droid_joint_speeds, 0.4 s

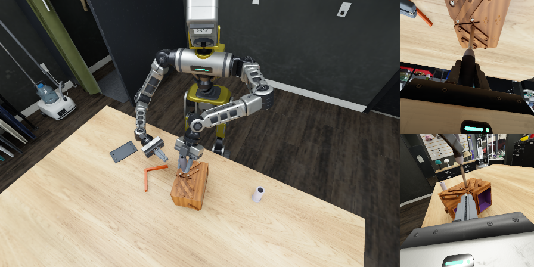R joints 22 33 -30 89 -65 36 -78, 532 -86 170, 50 86 -9, 87 -50 0, 2. L joints 102 21 -103 81 -102 59 -131, 605 45 267, 52 -16 -84, 30 95 0, 29. Torso joints 425. Base. Camera 969 240 1000, -60 -18 -78, -25 97 -3

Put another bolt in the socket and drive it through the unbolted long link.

[0.00, 0.00, 0.00, 0.00, 0.00, 0.00, 0.00, 1.00, 0.00, 0.01, 0.00, 0.01, -0.01, 0.00, 0.00, 0.82, 0.000, 0.000, 0.000, 0.000]
